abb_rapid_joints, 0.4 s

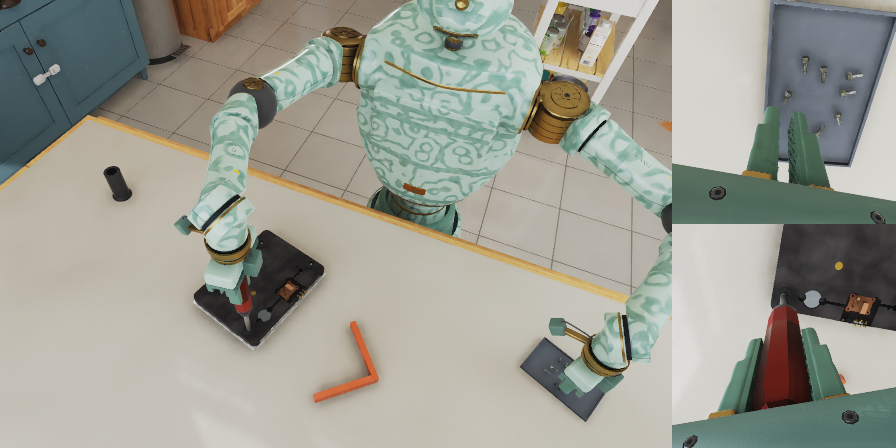R joints 113 16 -95 43 -121 117 68, 680 -195 958, 0 0 -100, -98 -18 0, 30. L joints 89 65 -84 89 -126 99 -128, 531 425 801, 0 0 -100, -85 52 0, 9. Torso joints 214. Base. Camera 1017 98 1671, -59 -21 -78, -39 92 4
T_ROB_R: MoveAbsJ [113.3,15.9,-95.0,42.8,-121.0,116.8,67.7], vmax, fine, tool0;
T_ROB_R: g_MoveTo 29.8;
T_ROB_L: MoveAbsJ [88.6,65.4,-83.8,88.9,-126.2,98.7,-128.1], vmax, fine, tool0;
T_ROB_L: g_MoveTo 9.0;
Set_torso [213.6];
Set_base [0.0,0.0,0.0];

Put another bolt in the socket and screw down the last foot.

T_ROB_R: MoveAbsJ [112.8,16.0,-94.9,42.9,-121.0,116.3,68.1], vmax, fine, tool0;
T_ROB_R: g_MoveTo 19.6;
T_ROB_L: MoveAbsJ [88.6,65.3,-83.8,88.8,-126.2,98.7,-128.1], vmax, fine, tool0;
T_ROB_L: g_MoveTo 9.5;
